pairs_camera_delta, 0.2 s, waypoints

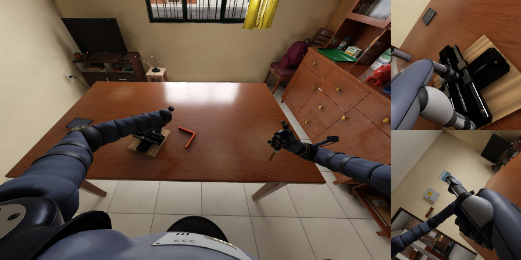R 317 45 518, -86 15 -48, -41 -77 49, 0, tips 69 94 78, 22 35 78, 6 28 65, -11 24 58, -28 36 69. L -252 33 799, -5 70 71, 94 28 -21, 82, tips 16 2 126, 23 -93 128, 6 -97 127, -10 -43 56, -22 -41 51. Base. Head 9 50. Camera 698, 0 -64 -77

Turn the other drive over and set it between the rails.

R: position x=-2 y=-1 z=+2 rotation rx=-0.2 ry=+0.1 rz=+0.0 thumb thumb_x=-5 thumb_y=+1 thumb_z=+1 index index_x=+0 index_y=-2 index_z=-11 middle middle_x=+0 middle_y=+3 middle_z=-6 ring ring_x=+0 ring_y=+5 ring_z=-8 little little_x=+1 little_y=-1 little_z=-5 | L: position x=-3 y=+8 z=+8 rotation rx=-0.9 ry=+0.3 rz=-0.4 grip=-15 thumb thumb_x=+0 thumb_y=-31 thumb_z=+1 index index_x=+0 index_y=+10 index_z=+1 middle middle_x=+0 middle_y=+12 middle_z=-1 ring ring_x=-1 ring_y=+0 ring_z=+0 little little_x=+1 little_y=+0 little_z=+0 | base forward=+0 left=+0 turn_left=+0.0 | head pan=-0.1 tilt=+0.0
